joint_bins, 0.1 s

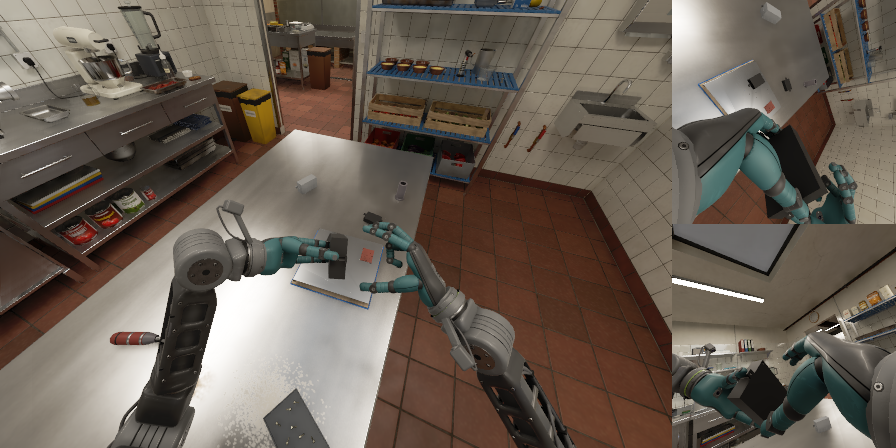R joints 6 30 -14 134 53 -24 31, 479 -62 1136, 35 90 -26, 71 -7 70, 95, tips 15 -8 124, 24 103 125, 6 102 125, -10 40 66. L joints 31 14 -16 120 58 -87 111, 504 8 1124, -4 -99 -10, -69 -4 72, 96, tips 15 13 123, 21 -107 124, 4 -105 125, -13 -105 122. Torso joints 326. Base. Head 0 47. Camera 239 0 1490, 68 0 -73, 0 -100 0

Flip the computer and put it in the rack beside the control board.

128 128 128 128 128 128 128 255 128 128 128 128 128 128 128 128 128 128 128 128 128 128 128 128 128 128 128 236 128 128 128 128 128 128 128 128 128 128 128 128 128 128 128 128 128 128
